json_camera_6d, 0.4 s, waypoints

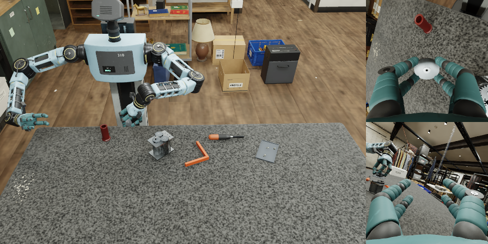R -669 -1 1400, 83 6 -55, -55 21 -81, 59, tips 19 -38 131, 19 37 131, -19 37 131, -19 -37 130. L -274 0 1494, -50 60 62, 78 0 63, 28, tips 19 22 130, 19 -23 130, -19 -22 130, -19 22 130. Base. Camera 1146, 0 -77 -63
{"right": {"position": [-0.669, -0.001, 1.400], "rotation": [-0.065, -0.976, -0.207, -0.548, 0.208, -0.810], "gripper": 0.059, "thumb": [0.019, -0.038, 0.131], "index": [0.019, 0.037, 0.131], "middle": [-0.019, 0.037, 0.131], "ring": [-0.019, -0.037, 0.130]}, "left": {"position": [-0.274, 0.000, 1.494], "rotation": [-0.376, -0.799, 0.469, 0.780, 0.000, 0.626], "gripper": 0.028, "thumb": [0.019, 0.022, 0.130], "index": [0.019, -0.023, 0.130], "middle": [-0.019, -0.022, 0.130], "ring": [-0.019, 0.022, 0.130]}, "base": [0.000, 0.000, 0.000]}

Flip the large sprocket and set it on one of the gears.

{"right": {"position": [-0.669, -0.001, 1.400], "rotation": [-0.065, -0.976, -0.207, -0.548, 0.208, -0.810], "gripper": 0.059, "thumb": [0.019, -0.038, 0.131], "index": [0.019, 0.038, 0.131], "middle": [-0.019, 0.037, 0.131], "ring": [-0.019, -0.038, 0.131]}, "left": {"position": [-0.169, 0.028, 1.490], "rotation": [-0.200, -0.642, 0.741, 0.975, -0.054, 0.216], "gripper": 0.013, "thumb": [0.018, 0.000, 0.122], "index": [0.023, 0.012, 0.112], "middle": [-0.015, 0.014, 0.110], "ring": [-0.015, -0.013, 0.111]}, "base": [0.000, 0.000, 0.000]}
